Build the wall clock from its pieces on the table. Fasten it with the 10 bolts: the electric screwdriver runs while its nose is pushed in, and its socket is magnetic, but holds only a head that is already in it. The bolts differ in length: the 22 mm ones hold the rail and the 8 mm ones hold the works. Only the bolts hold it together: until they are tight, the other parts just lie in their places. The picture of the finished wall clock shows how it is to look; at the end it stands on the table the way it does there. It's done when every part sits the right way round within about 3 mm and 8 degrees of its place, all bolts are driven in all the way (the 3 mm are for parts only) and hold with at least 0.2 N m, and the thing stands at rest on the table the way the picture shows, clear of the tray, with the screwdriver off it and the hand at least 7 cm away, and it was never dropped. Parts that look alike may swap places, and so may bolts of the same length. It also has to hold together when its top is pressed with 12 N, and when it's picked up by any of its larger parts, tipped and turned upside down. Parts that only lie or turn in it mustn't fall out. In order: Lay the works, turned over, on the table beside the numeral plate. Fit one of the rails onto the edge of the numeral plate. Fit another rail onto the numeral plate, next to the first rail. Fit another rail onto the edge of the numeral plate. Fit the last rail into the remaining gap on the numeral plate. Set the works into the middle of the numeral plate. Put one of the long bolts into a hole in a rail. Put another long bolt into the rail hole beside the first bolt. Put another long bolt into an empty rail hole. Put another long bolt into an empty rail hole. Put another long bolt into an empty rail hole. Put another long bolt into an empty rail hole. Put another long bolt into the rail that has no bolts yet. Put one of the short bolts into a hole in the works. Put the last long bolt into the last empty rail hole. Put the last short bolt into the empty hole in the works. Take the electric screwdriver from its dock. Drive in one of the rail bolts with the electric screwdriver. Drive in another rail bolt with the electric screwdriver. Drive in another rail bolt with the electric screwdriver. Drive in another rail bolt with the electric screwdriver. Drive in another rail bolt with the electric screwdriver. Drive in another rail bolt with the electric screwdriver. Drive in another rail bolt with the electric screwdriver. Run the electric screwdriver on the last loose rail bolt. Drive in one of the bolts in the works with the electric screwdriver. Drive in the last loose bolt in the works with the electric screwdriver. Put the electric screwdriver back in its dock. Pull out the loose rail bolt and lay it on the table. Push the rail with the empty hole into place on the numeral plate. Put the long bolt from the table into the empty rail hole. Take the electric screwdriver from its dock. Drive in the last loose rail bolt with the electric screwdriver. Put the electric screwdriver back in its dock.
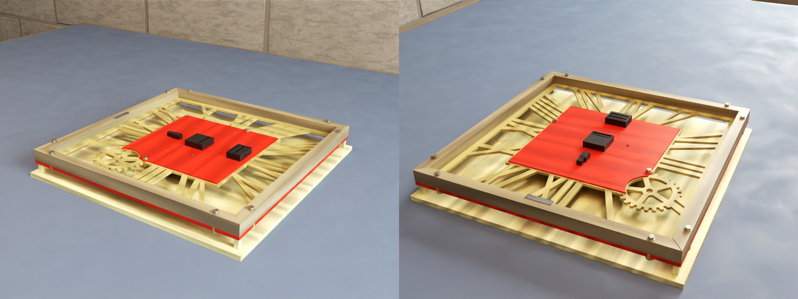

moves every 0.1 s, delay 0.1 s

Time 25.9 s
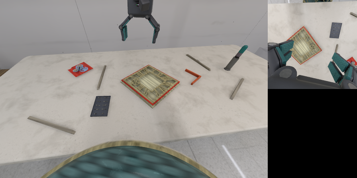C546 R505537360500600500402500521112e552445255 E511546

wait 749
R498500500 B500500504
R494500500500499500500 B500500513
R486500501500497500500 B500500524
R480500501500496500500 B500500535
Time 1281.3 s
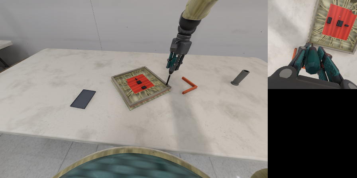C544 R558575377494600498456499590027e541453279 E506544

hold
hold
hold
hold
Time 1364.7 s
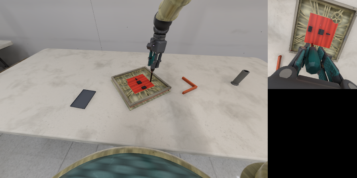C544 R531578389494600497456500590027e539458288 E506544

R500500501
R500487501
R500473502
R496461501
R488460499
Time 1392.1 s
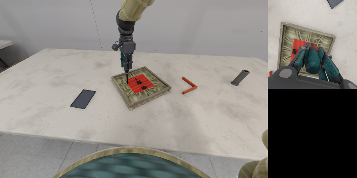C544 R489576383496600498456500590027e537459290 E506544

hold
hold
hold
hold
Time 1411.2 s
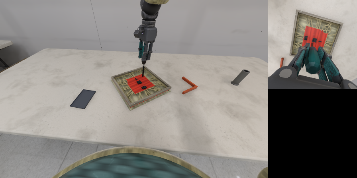C544 R521562385496600498456500590027e557454281 E506544

R554495503
R553495503e532501496
R554493503
R553492503
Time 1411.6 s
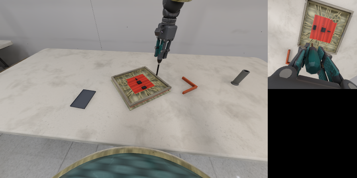C544 R545560386496600498456500590027e570454279 E506544

R550491501
R549492500e527502494
R550494500
R551496501
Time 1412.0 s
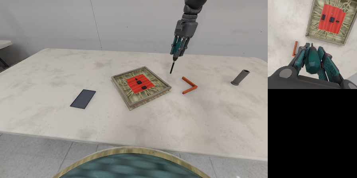C544 R567557386496600498456500590027e583455276 E506544

R551496503e527507497
R553494503
R555493502
R554492501
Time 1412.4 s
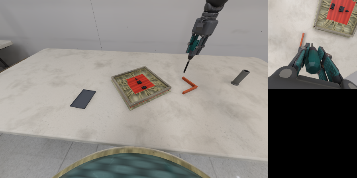C544 R590555386496600498456500590027e594458274 E506544

R552491501e526508497
R551492502
R551493502e515507501
R551493502
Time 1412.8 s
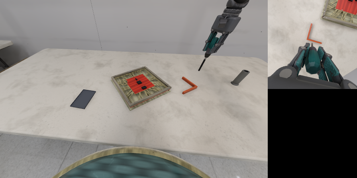C544 R613552387495600498456500590027e604462273 E506544

R550492502
R552494502
R554495502e523514505
R553494503
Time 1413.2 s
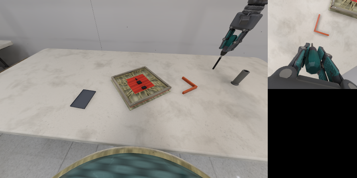C544 R636550387496600498456500590027e613467274 E506544

R553493504
R552493504
R551493502e521518509
R551494501
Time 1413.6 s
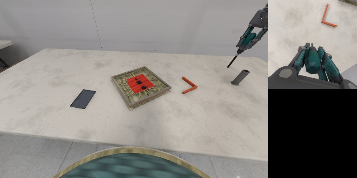C544 R659547388495600498456500590027e622474278 E506544

R552495501500501500500
R551497503
R550499503
R539509502e517522511
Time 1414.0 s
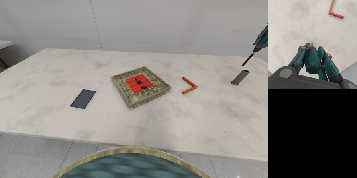C544 R682546388495600498457500590027e630484284 E506544

R522525500
R509536500
R501538500
R499537500
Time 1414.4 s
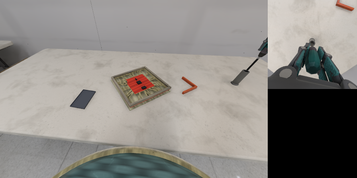C544 R691558389495600498457500590027e635490286 E506544

R498535500
R498530500
R498524500
R499514500e505505499
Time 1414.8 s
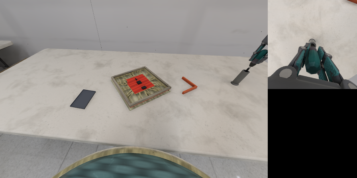C544 R691573389495600498457500590027e637492287 E506544

hold
R499498499
hold
hold
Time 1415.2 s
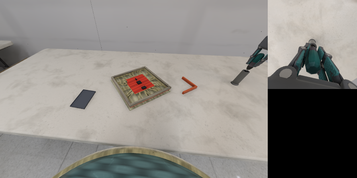C544 R691576389495600498457500590027e638493286 E506544

hold
hold
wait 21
R499500500
R500502500
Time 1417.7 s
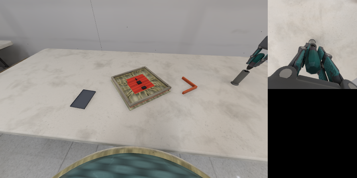C544 R691576389495600498457500590027e638493286 E506544

R500504500
R500504500
R499503500
R499503499
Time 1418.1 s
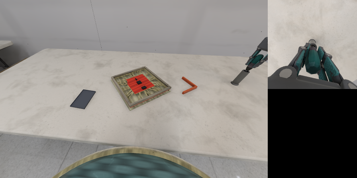C544 R691578389495600498457500590027e638494287 E506544

R499503499
R499503500
R499503500
R499503500
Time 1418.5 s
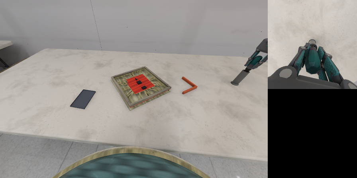C544 R691581389495600498457500590027e638494287 E506544

R500503499
R500504500
hold
R500498500
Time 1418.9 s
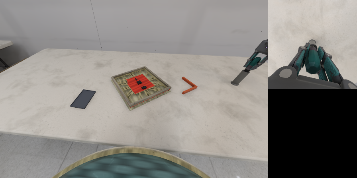C544 R691582389495600498457500590027e639495288 E506544

hold
hold
hold
hold
hold
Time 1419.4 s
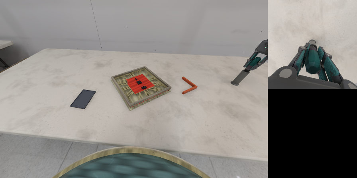C544 R691582389495600498457500590027e639495287 E506544

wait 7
R500499500500500499521
hold
hold
R500499499
R500498499
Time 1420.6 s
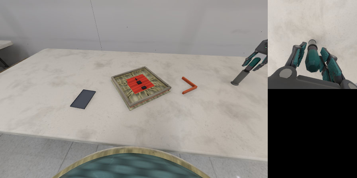C544 R691582389496600498457500590048e638495287 E506544

R499491500
R499483500
R499473499
R500467499
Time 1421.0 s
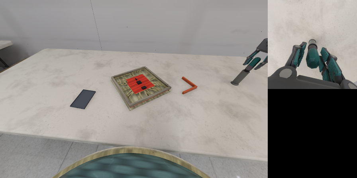C544 R692577388496600498457500590048e637493287 E506544

R500465499
R499468500
R499474500
R498482500
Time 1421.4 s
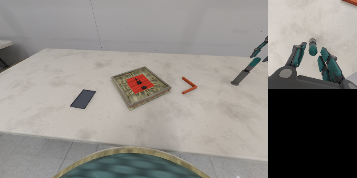C544 R692563388496600498457500590048e635490286 E506544

R499490500
hold
hold
hold
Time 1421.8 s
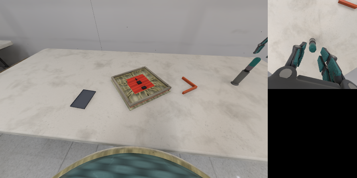C544 R692560388496600498457500590048e634489286 E506544

hold
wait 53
R496496499500500500462
R492490499
R481491498e497490491
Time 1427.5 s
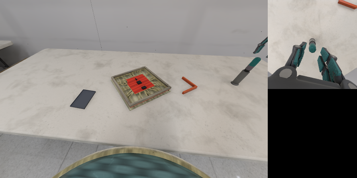C544 R690558388496600498457500590031e633488285 E506544

R466502496500499501500
R455511495
R450514496
R448512497499500501500
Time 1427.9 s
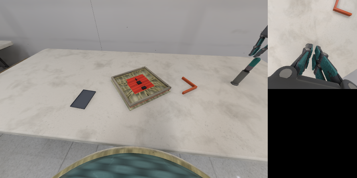C544 R673562387495600498456500590010e629480280 E506544

R449512497499499502500
R451514496e489489494
R451514495499500502500
R450514495499500502500
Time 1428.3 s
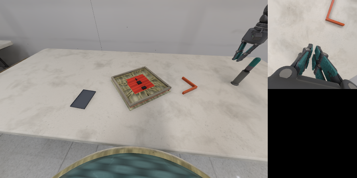C544 R651568386493600496456500590010e622474278 E506544

R448515497500499502500
R448515497500499502500e486491500
R448514496
R449513495499500502500
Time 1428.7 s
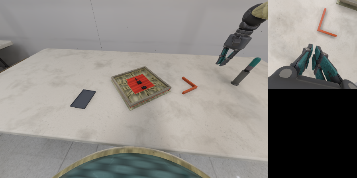C544 R629575384492600496455500589010e614469278 E506544

R449512496e485493504
R450513497499499502500
R451515496
R451515497
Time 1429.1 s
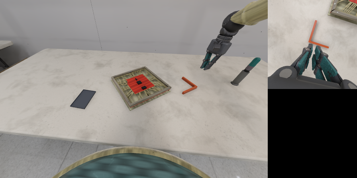C544 R607581383490599494454500589010e606466281 E506544

R451513498500499502500e484497508
R451513498
R450515497499500502500e483498510
R448514496
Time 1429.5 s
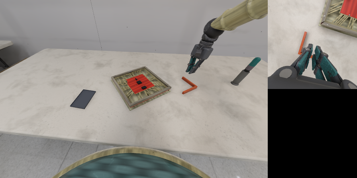C544 R586587382488599494453500588010e598465285 E506544

R448513496500499502500
R456516497500499502500
R470522498
R483525498e497507514
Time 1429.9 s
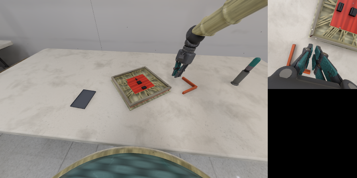C544 R567595381487599493453500588010e589464291 E506544

R492522498
R497516498
hold
hold
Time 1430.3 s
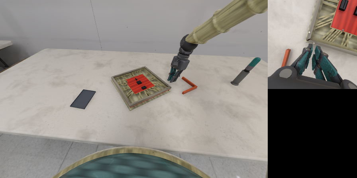C544 R565602380486599493453500588010e589467294 E506544

hold
hold
R500500500
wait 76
R499502499
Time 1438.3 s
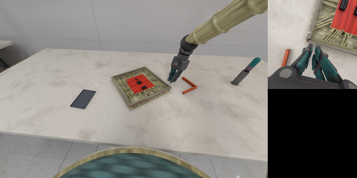C544 R565602381486599493453500588010e590467294 E506544

R499507499
R498510499
R498510499
R499507499
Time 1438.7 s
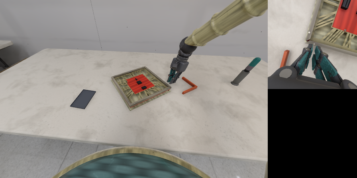C544 R565605380486599493453500588010e589468296 E506544

R500505499
R500504500
R499502500
hold
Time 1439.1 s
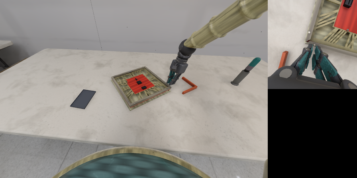C544 R565607380486599493453500588010e589468297 E506544

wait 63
R500500500
R500501500
R500502500
hold
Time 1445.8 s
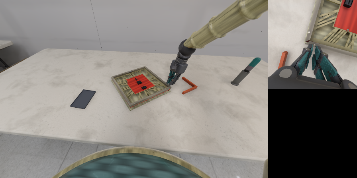C544 R565607380486599493453500588010e589469297 E506544

R500501500
hold
R499501499
hold
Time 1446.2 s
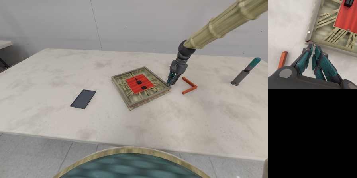C544 R565608380486599493453500588010e589469298 E506544

R500500500
R500500500
hold
hold
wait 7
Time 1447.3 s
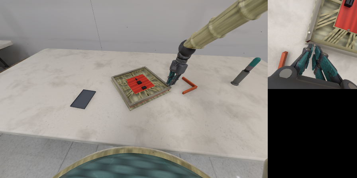C544 R564608380486599493453500588010e589469298 E506544

hold
hold
hold
R499500500
hold
R499501500
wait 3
R500501500500500500490
